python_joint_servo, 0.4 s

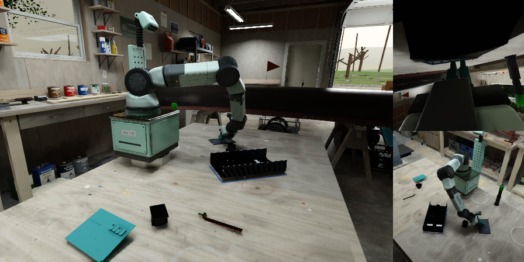R joints -19 78 35 91 26 33 50, 226 431 32, -58 52 -63, -67 -75 0, 10. Camera 613 -800 418, -40 88 -26, 91 42 1
arm.servo_j([-0.336, 1.364, 0.619, 1.590, 0.460, 0.570, 0.869])
arm.gripper.move(0.010)

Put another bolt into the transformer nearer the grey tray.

arm.servo_j([-0.339, 1.388, 0.613, 1.574, 0.455, 0.569, 0.859])
